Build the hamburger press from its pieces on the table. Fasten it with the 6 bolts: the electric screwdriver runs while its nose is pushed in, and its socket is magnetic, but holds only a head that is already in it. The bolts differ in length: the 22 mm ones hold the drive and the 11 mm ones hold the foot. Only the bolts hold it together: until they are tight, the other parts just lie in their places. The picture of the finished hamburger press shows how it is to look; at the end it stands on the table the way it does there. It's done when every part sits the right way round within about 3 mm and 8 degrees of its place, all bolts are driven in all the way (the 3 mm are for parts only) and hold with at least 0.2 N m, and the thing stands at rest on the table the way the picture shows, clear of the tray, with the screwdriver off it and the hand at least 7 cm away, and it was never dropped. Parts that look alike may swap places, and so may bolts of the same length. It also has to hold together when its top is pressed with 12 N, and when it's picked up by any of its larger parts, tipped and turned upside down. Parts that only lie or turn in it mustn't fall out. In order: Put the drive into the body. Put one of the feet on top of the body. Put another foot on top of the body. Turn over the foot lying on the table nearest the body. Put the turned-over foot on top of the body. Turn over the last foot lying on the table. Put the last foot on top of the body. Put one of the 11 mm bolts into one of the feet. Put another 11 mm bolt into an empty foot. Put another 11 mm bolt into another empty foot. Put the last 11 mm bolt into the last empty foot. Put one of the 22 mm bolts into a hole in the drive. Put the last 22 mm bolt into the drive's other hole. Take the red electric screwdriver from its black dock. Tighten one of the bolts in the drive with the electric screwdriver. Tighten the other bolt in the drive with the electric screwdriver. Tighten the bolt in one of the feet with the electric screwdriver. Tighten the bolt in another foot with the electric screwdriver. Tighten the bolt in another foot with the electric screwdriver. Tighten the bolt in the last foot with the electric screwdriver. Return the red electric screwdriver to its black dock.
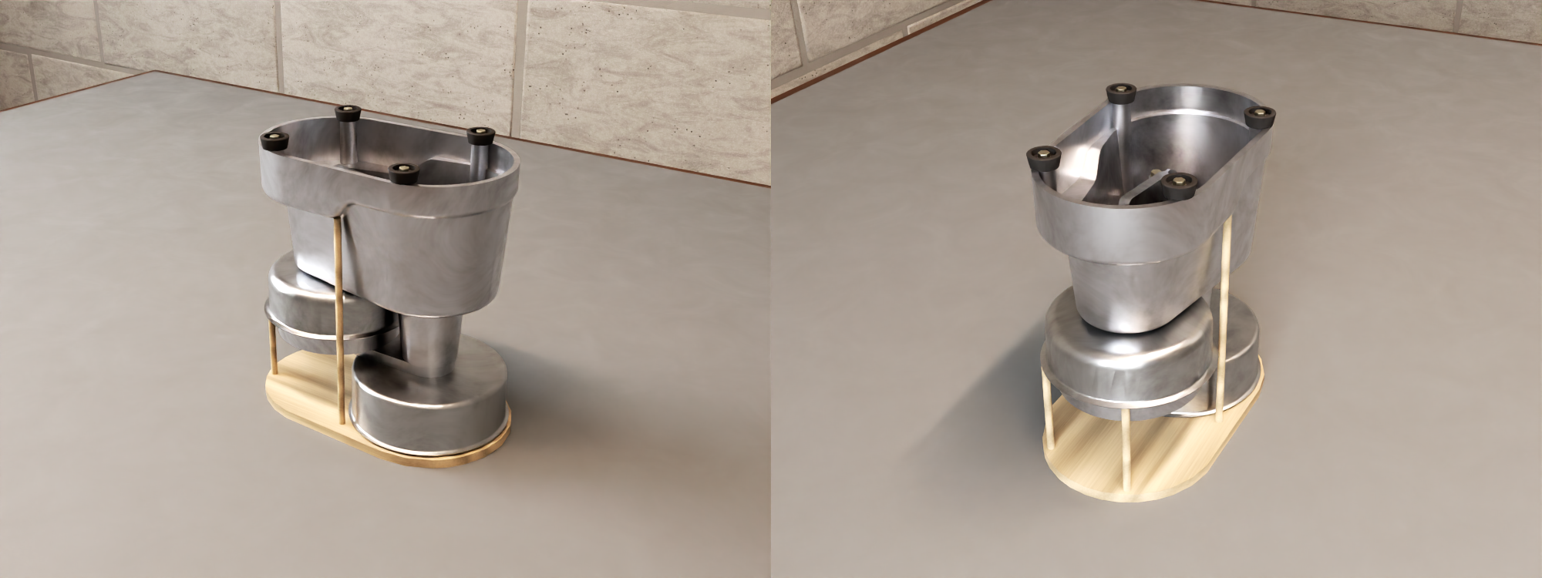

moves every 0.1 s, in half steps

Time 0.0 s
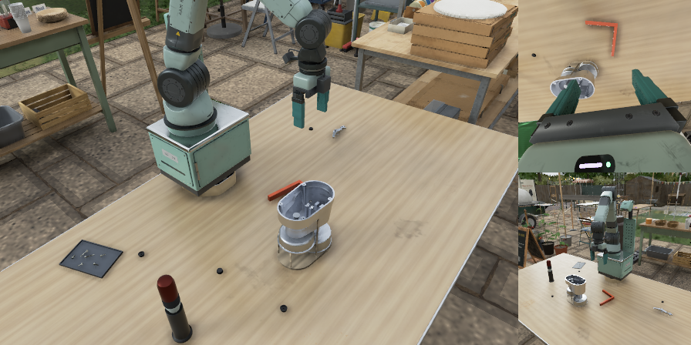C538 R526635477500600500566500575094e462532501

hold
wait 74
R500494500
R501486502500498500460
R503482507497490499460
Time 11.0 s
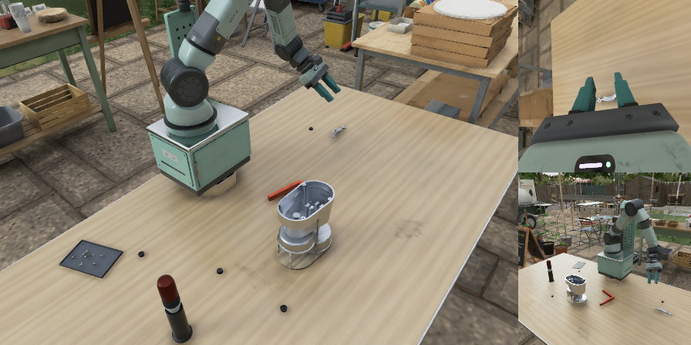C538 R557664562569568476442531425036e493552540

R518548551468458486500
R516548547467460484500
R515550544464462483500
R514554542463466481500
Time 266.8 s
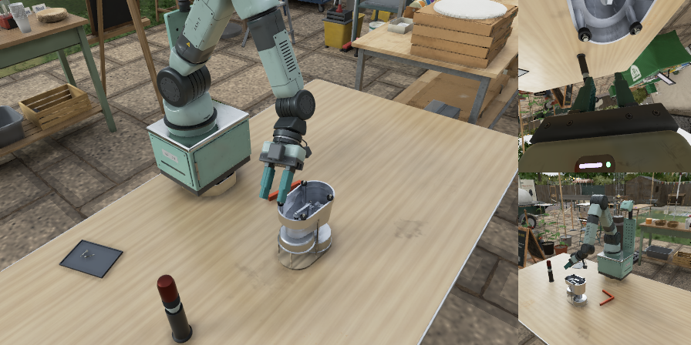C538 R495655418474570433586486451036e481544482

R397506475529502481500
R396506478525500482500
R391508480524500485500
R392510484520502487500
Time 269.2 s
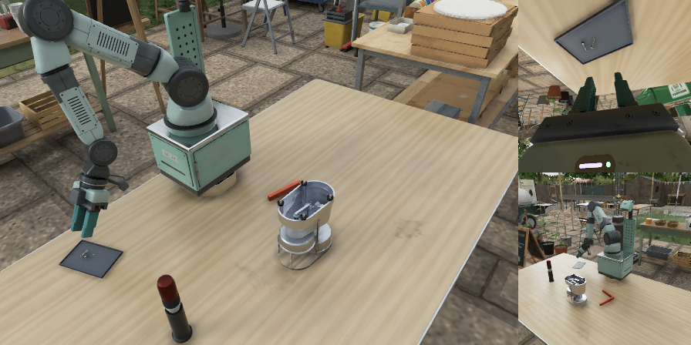C538 R369689430469581451582497443036e375563476

R450576524482504519500e411616511
R470568516489502514500
R484554509
R493536505497500503500
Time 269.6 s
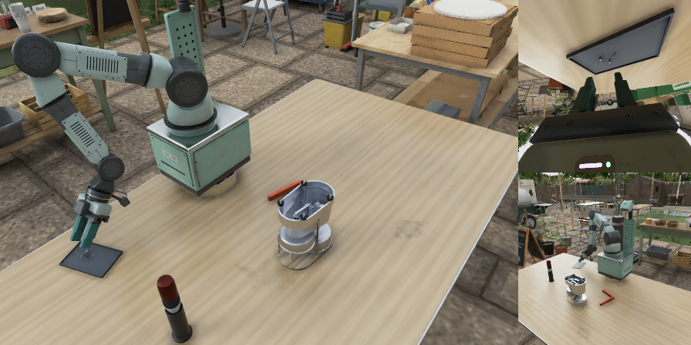C538 R362703434460573444582500442036e360583478

R498518501
hold
hold
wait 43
R500502500500500500477
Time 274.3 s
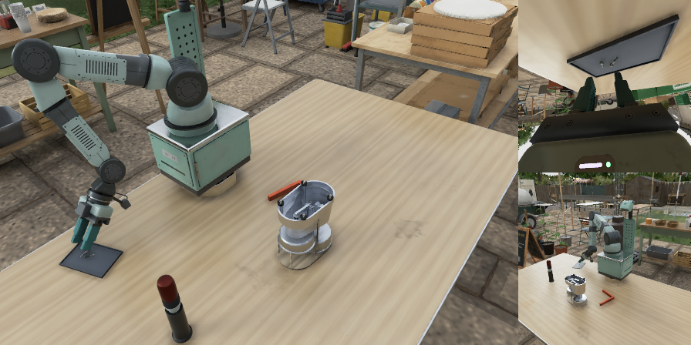C538 R361705434460572443582500442036e359586477

R500510500
R499520498
R499522498
R500520500
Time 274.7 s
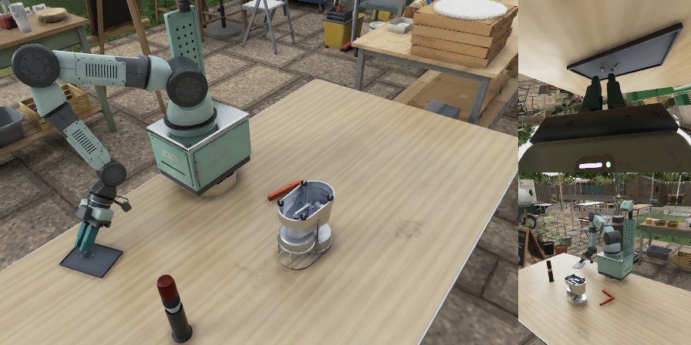C538 R361709434460572443582500442013e358590476

R500514500
R500512500
R500508500
R500506500
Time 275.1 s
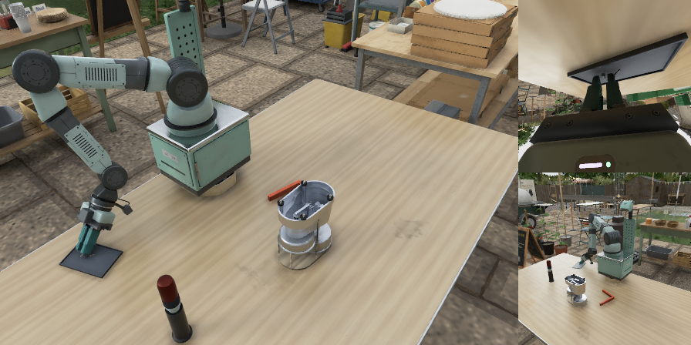C538 R361711434460572443582500442013e358592476

R500506500
hold
hold
R500502500500502500487
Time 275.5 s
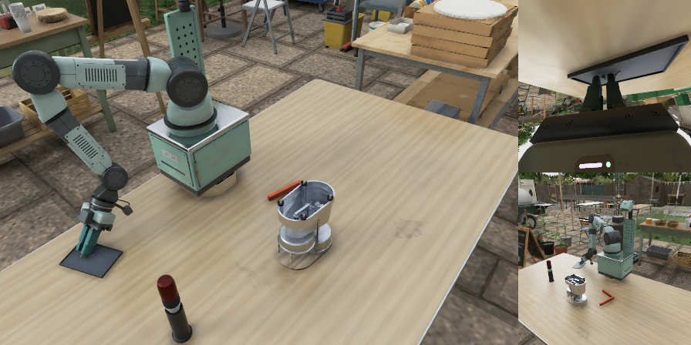C538 R361712434460572443582500442013e357593475

Re495504504
hold
hold
hold
R500502500
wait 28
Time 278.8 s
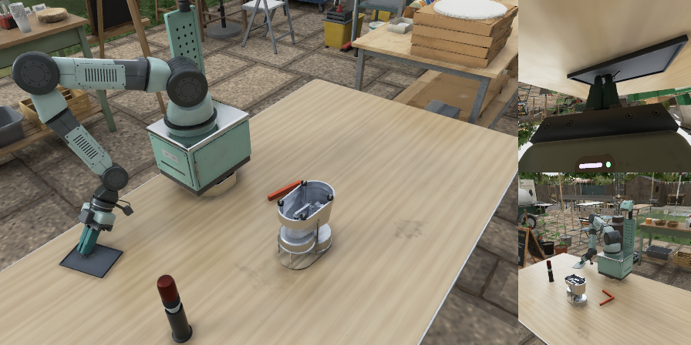C538 R361712434459572444581500441006e357594476

R500492500
R500480500
R507456495506496499500
R516434493513492499500
